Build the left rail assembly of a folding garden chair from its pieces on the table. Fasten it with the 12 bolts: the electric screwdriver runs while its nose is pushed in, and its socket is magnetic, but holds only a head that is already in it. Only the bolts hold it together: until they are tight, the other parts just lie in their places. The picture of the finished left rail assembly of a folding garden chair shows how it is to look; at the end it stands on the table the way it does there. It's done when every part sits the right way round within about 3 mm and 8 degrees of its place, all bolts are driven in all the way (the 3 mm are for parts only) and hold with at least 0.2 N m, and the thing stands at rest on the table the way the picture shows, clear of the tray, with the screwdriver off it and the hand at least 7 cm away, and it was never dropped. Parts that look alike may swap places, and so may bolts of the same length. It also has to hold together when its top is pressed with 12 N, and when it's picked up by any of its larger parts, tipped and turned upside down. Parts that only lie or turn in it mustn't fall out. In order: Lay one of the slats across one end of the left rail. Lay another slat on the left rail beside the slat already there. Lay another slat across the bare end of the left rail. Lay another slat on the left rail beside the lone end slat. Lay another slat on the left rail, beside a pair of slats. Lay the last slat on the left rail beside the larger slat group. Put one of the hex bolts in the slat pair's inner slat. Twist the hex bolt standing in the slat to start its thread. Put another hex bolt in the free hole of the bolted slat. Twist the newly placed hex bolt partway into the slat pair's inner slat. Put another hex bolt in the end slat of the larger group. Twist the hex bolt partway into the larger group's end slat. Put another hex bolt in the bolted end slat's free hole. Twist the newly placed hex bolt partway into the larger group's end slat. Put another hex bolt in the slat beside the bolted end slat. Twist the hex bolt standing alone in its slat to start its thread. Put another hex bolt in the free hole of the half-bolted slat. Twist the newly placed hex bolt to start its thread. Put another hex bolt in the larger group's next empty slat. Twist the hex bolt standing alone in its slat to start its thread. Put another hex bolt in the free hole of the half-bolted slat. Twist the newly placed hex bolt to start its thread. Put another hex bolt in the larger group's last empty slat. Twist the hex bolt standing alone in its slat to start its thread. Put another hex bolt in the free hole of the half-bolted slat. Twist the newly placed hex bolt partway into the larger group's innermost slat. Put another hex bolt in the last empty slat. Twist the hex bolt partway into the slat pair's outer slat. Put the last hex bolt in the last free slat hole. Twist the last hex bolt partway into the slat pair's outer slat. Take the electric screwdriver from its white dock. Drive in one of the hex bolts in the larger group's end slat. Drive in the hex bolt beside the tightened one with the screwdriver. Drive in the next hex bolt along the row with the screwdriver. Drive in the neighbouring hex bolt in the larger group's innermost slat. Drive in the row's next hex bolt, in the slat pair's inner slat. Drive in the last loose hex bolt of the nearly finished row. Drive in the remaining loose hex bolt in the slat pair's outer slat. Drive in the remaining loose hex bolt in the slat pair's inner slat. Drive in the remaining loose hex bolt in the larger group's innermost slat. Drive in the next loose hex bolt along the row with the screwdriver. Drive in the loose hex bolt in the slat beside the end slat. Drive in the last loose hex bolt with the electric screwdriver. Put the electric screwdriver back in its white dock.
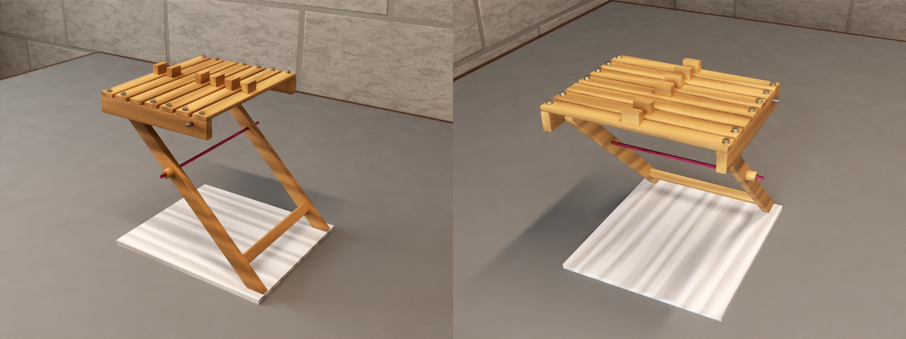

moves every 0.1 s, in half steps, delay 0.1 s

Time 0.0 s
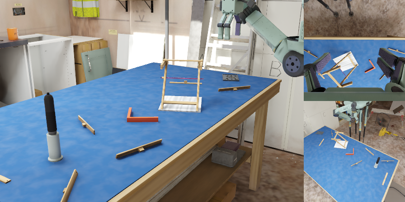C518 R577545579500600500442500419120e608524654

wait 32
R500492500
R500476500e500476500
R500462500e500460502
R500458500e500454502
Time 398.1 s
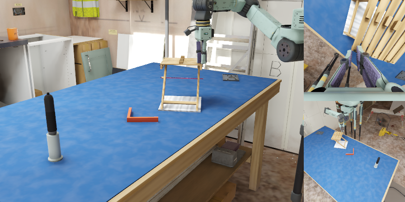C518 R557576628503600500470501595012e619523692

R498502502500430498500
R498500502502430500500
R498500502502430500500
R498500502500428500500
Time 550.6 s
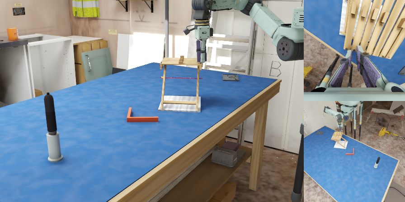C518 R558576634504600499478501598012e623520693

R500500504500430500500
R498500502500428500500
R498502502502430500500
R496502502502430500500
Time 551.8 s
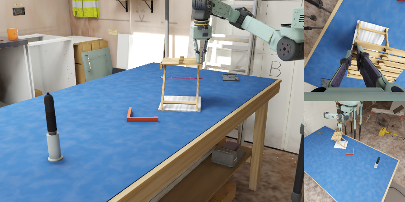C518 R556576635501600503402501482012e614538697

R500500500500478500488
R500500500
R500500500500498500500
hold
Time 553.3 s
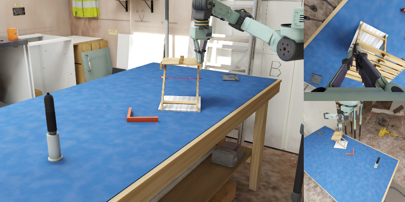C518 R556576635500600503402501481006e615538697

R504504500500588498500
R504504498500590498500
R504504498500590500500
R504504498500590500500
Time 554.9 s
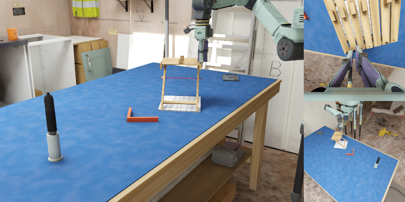C518 R558576633502600498540501591006e627512689

hold
hold
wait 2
R500504500500500498514
R500504500500500498506
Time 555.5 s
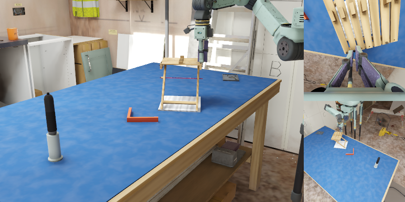C518 R558576633502600498541501591006e627512689

hold
hold
R500500500500498500500
R500498500500488500500
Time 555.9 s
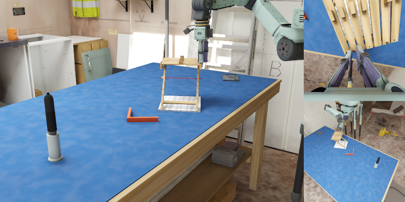C518 R558576633503600498540501591012e627512689

R500496502500474500500
R500498502500454500500
R500500502500438500500
R500500504500430500500
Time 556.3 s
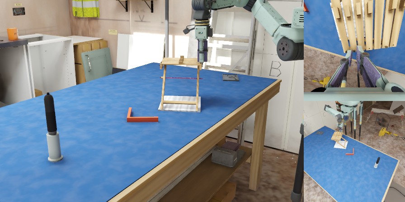C518 R558576633504600498523501597012e626514690

R500500504500428500500
R500500504500428500500
R500502502500430500500
R498502502500430500500
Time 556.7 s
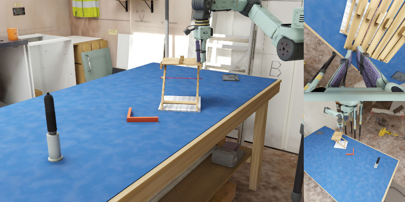C518 R557576634504600500465501594012e622523694

R498500502500428500500
R498500504502430500500
R496500502502428500500
R496500500500430500500
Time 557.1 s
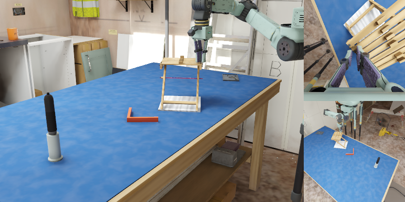C518 R557576634503600502423501564012e619529695

R496500502500430498500
R498500502500430500500
R498500500500428500500
R498502500500430500500
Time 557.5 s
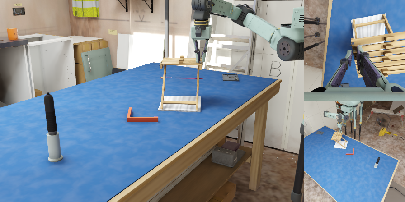C518 R556576635501600503402501518012e616535696

R496502500500434500500
R496500500500452500500
R498500498500470500488
hold
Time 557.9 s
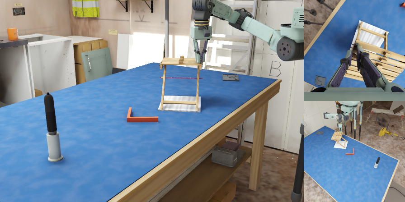C518 R556576635500600503402501479012e614539697

R500500500502496500500
hold
hold
R500502500
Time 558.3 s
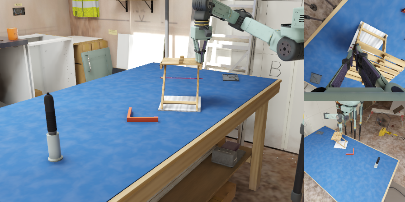C518 R556576634500600504404501473006e614539697

R500504500
hold
R500506500
hold
R500504500500506500500
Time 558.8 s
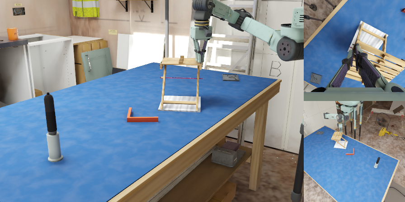C518 R556576634500600504404501473005e614539697

R502504502500536500500
R504504502500568500500
R504502500500586500500
R504504500500590498500
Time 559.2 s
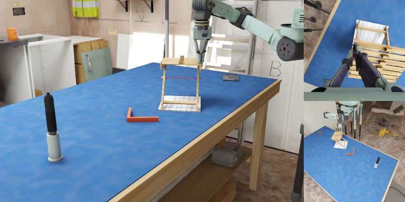C518 R556576634501600504400501505005e615537697

R504504500500590500500
R504504500500590500500
R504504498500590500500
R504504498500588500500
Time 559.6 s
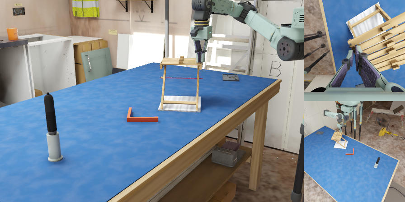C518 R557576634503600502429501571005e619527695

R504504496500588500500
R504504496500590498500
R502504496500590498500
R502504496500588500500
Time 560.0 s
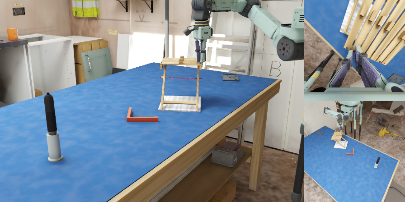C518 R557576633504600499486501599005e623519693

R502504496500590500500
R500504496500582498500
R500500496500554498500
R502498498
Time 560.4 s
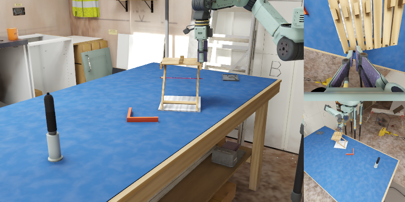C518 R557576633503600498540501592005e627512689

R502496500
hold
hold
hold
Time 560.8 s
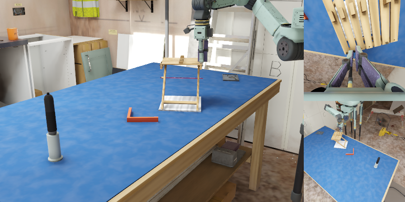C518 R558576633503600498541501591005e627512689

hold
hold
hold
hold
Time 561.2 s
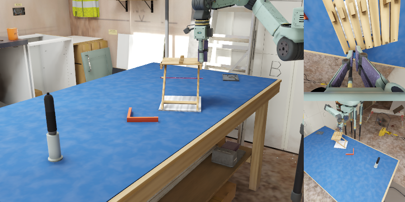C518 R558576633503600498541501591005e627512689

R500500500e498508504
Re494518510
R500500500e492522512
R500500500500500500514
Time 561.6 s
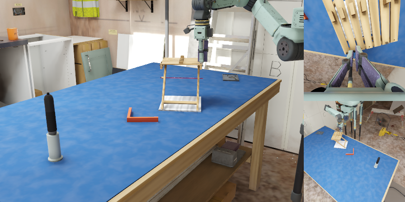C518 R558576633503600498541501591005e626515691

R500502500500500500506e496510506
hold
hold
R500500500
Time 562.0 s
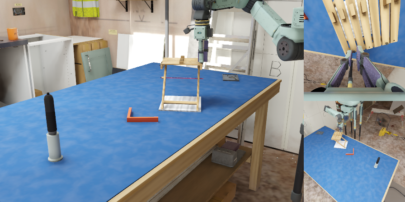C518 R558576633503600498541501591012e626516691

hold
hold
hold
hold
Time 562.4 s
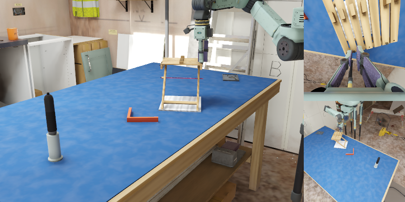C518 R558576633503600498541501591012e625516691

hold
hold
hold
hold
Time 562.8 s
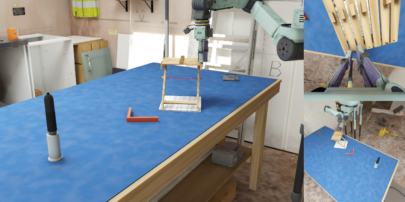C518 R558576633503600498541501591012e626516691

hold
hold
hold
hold
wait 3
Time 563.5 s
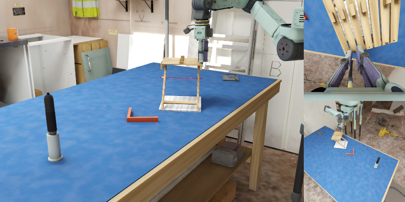C518 R558576633503600498541501591012e626516691

hold
hold
hold
hold
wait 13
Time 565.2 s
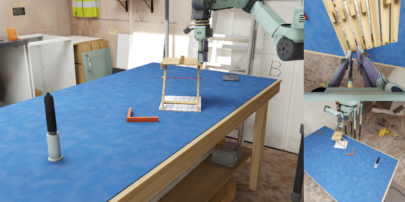C518 R558576633503600498541501591012e626516691

hold
hold
hold
hold
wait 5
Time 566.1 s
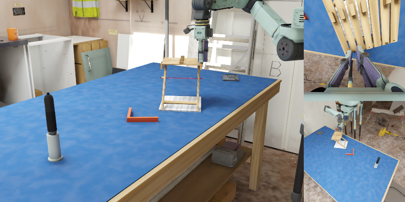C518 R558576633503600498541501591012e626516691

hold
hold
hold
hold
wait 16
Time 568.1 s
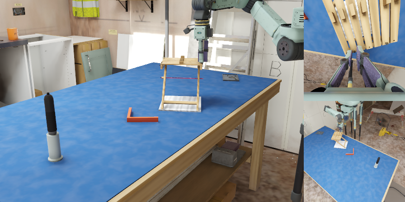C518 R558576633503600498541501591012e626516691

hold
hold
hold
hold
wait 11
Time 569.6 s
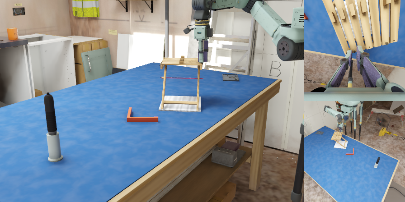C518 R558576633503600498541501591012e626516691

hold
R500496500e498508504
R500490500e494514506
R502484504e496516508
R506480512500496500503e502518512
R514482530500490500500e508538526
